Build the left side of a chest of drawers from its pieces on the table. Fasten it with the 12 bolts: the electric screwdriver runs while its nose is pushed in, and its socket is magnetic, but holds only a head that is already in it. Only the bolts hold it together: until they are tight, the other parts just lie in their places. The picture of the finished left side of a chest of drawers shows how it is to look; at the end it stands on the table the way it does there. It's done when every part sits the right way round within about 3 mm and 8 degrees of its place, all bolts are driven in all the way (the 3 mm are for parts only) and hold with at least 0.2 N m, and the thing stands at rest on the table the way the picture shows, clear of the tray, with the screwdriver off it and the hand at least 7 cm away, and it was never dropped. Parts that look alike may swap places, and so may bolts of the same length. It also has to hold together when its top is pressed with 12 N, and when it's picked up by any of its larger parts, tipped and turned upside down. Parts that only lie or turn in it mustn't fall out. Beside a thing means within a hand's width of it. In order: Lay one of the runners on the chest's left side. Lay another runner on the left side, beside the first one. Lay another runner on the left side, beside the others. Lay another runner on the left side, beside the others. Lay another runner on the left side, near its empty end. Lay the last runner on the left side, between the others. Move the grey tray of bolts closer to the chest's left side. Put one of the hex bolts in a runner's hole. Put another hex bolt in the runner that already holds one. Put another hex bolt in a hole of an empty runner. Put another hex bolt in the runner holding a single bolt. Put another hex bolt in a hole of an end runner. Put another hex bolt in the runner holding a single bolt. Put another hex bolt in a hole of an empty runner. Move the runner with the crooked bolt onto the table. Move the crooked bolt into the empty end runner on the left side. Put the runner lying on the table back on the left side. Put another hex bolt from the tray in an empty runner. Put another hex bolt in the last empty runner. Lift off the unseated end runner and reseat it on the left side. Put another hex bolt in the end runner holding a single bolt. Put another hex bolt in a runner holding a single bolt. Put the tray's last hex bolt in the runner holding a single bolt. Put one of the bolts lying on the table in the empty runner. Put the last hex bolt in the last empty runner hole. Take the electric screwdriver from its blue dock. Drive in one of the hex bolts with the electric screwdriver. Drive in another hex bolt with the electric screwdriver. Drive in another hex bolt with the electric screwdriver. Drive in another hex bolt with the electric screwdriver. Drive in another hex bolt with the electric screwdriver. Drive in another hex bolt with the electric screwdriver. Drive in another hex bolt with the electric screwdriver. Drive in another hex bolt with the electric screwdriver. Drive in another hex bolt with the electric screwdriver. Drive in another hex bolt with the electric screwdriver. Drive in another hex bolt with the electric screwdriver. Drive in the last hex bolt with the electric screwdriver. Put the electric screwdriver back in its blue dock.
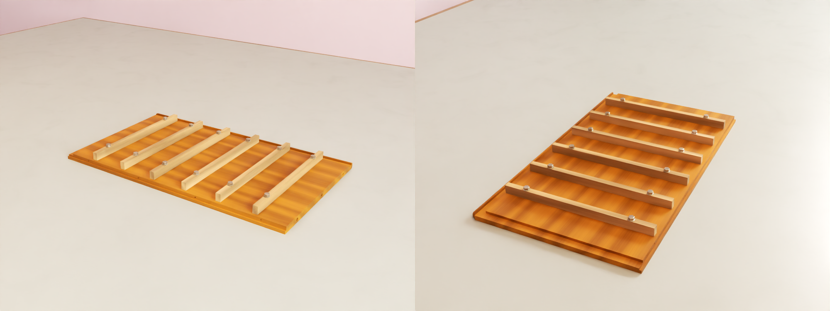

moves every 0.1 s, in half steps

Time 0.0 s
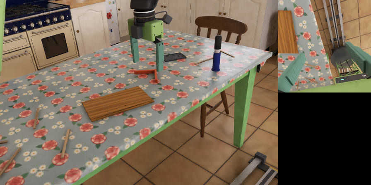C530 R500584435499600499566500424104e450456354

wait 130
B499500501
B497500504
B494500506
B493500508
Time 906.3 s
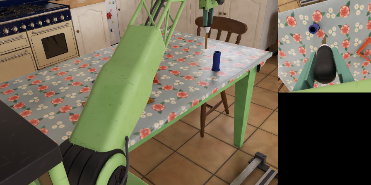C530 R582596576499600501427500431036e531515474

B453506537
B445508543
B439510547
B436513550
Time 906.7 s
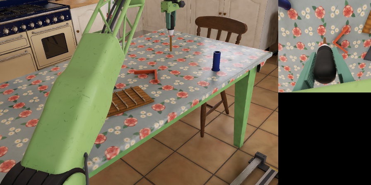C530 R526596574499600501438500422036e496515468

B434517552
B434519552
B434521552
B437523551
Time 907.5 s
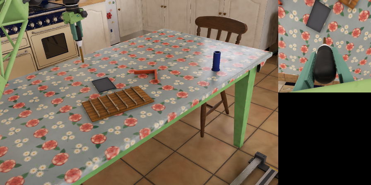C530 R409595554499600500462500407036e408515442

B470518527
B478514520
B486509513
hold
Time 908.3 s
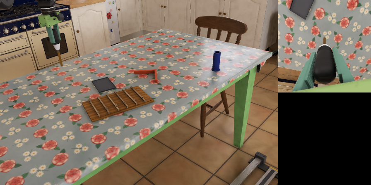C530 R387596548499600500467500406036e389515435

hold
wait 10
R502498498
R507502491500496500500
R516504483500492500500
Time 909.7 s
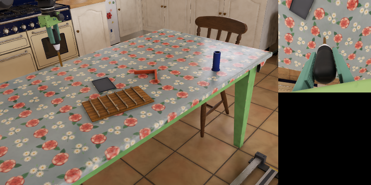C530 R387596548499600500468500405036e389514434

R530510469500486500500
R541514455500478500500
R549520440500472500500
R554522429500468500500
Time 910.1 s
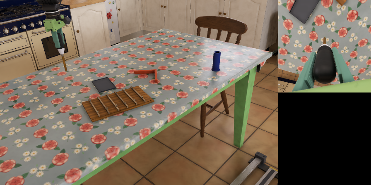C530 R395600539499600500483500401036e393505428

R557522424500466500500
R561518424500466500500
R563520423500466500500
R567524423500464498500
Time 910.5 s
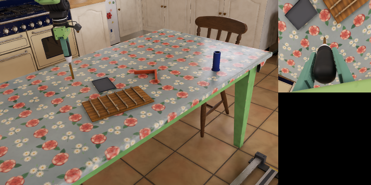C530 R408605522499600501508501400036e401492419

R567526427498464498500
R564526429498466500500
R558526434500470500500
R553522437500472500500
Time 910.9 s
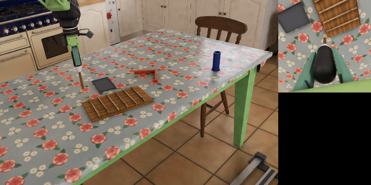C530 R422611507499600500533501406036e408485412

R539522451500478500500
R527520465500486500500
R513516482
R505510493498498498500
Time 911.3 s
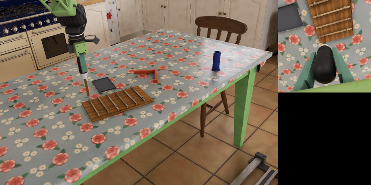C530 R428616500499600501544501410036e412483409

R502506498
R500502500500500500500
R500498500
hold
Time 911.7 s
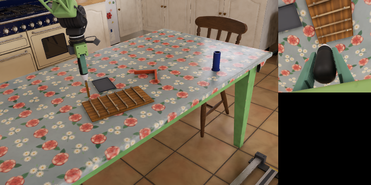C530 R429617499499600500544500410036e412483409

hold
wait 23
R500502502
R501506506
R502512510
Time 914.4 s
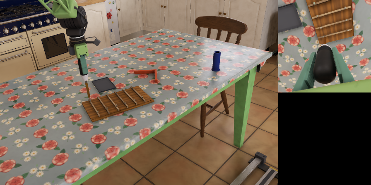C530 R429618500499600500544500410036e412484410

R502516514
R502514510
R501510506
hold
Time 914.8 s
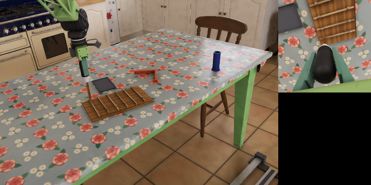C530 R429621502499600500544500410036e413487412

hold
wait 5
R498502498
R498506498
R500506500
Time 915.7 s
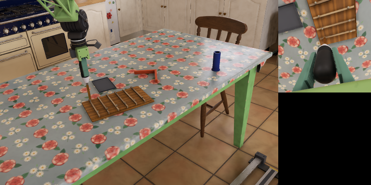C530 R429622502499600500544500410036e413487413

hold
R502500500
hold
hold
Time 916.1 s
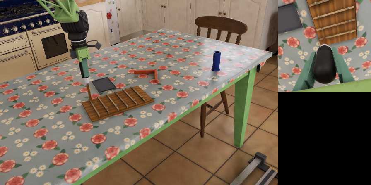C530 R429622502499600500544500410036e413487413

R498502498
hold
R496502499
hold
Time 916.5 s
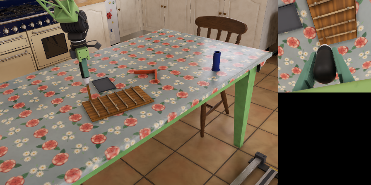C530 R429622502500600500544500410036e413487413

R496502499
hold
hold
hold
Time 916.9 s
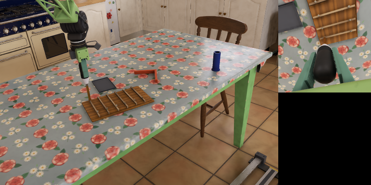C530 R428623502499600500544501410036e413487413

hold
R500498500
hold
R500502500
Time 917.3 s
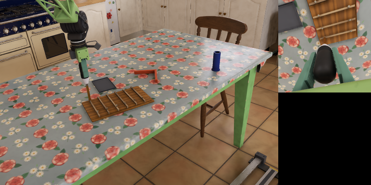C530 R428623502499600500544501410036e413487413

R500508500
R500510500
R500512500
hold
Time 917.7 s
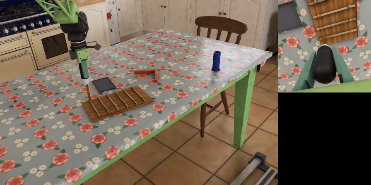C530 R428623502499600500544501410036e413488413

hold
R500508500
hold
hold
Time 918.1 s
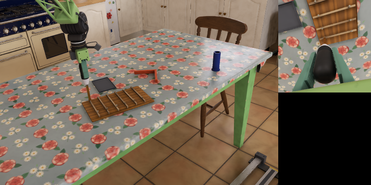C530 R428624502499600500544500410036e413488413

R500508500
R500510500
hold
hold
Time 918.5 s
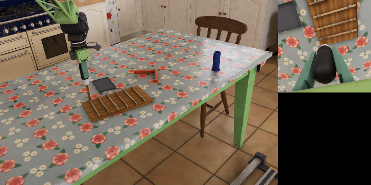C530 R428624502499600500544500410036e413488414

hold
hold
hold
R500510500
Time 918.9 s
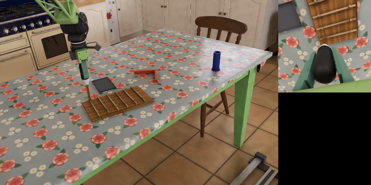C530 R428624502499600500544500410036e413488414

hold
hold
hold
hold
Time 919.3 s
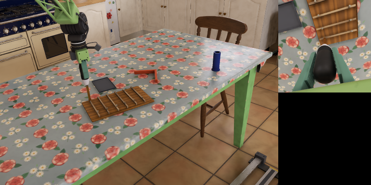C530 R428624502499600500544500410036e413488414

hold
hold
hold
hold
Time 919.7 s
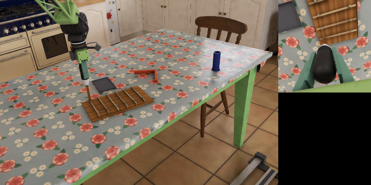C530 R428624502499600500544500410036e413488414

hold
R500512500
R500516500
R500518500
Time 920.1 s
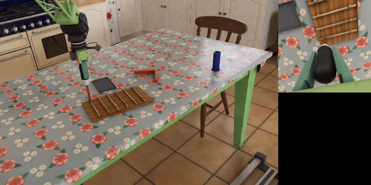C530 R428624502499600500544501410036e413488414

hold
R500520500
hold
R500522500
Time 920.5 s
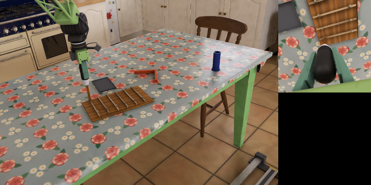C530 R428625502499600500544500410036e413489414

hold
R500520500
hold
R500520500
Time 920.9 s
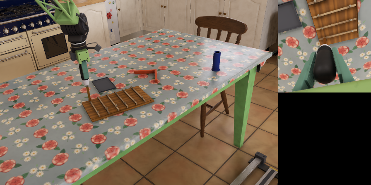C530 R428625502499600500544501410036e413489414

R500522500
hold
R500520500
hold
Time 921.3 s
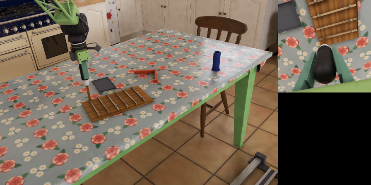C530 R428625502499600500544501410036e413489414

R500520500
R500522500
hold
hold
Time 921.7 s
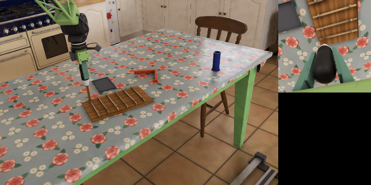C530 R428625502499600500544501410036e413489414

hold
hold
hold
R500522500
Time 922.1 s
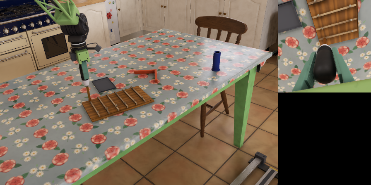C530 R428625502499600500544500410036e413489414

hold
hold
R500522500
hold
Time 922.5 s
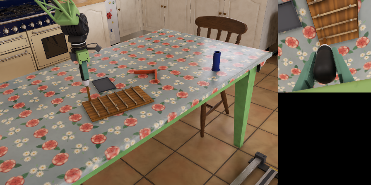C530 R428625502499600500544501410036e413489414

hold
hold
R500522500
hold
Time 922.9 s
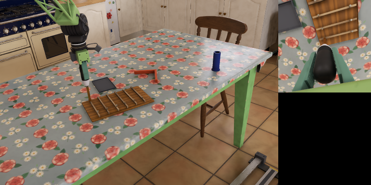C530 R428625502499600500544501410036e413489414

R500522500
R500524500
hold
hold
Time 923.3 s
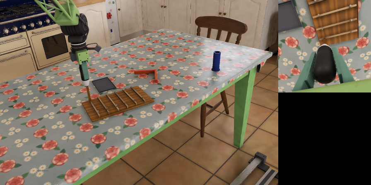C530 R428625502499600500544500410036e413489414

R500524500500500500500
hold
hold
hold
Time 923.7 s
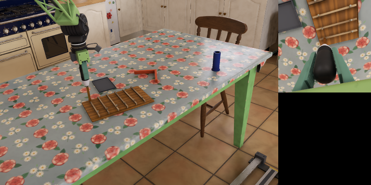C530 R428625502499600500544500410036e413489414

R502522498
R503520493504500501500
R506518487509500503500
R511516478513500506500
